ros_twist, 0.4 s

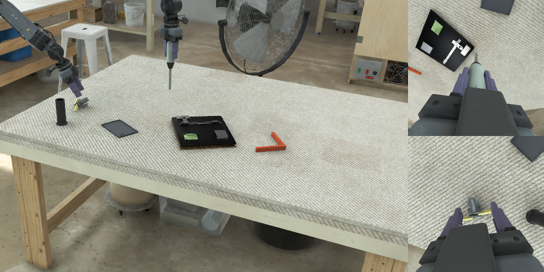R 241 -117 845, 10 44 -89, 98 -21 0, 67. L 461 261 1072, 0 2 -100, -91 -41 0, 35. Base. Camera 2328 -212 1663, -84 29 -45, 30 95 6

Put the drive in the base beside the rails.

right_twist: {linear: {x: -0.004, y: 0.000, z: -0.001}, angular: {x: 0.00, y: 0.00, z: 0.00}}
right_gripper: {position: 0.067}
left_twist: {linear: {x: 0.000, y: 0.000, z: 0.000}, angular: {x: 0.00, y: 0.00, z: 0.00}}
left_gripper: {position: 0.000}
cmd_vel: {linear: {x: 0.000, y: 0.000}, angular: {z: 0.000}}
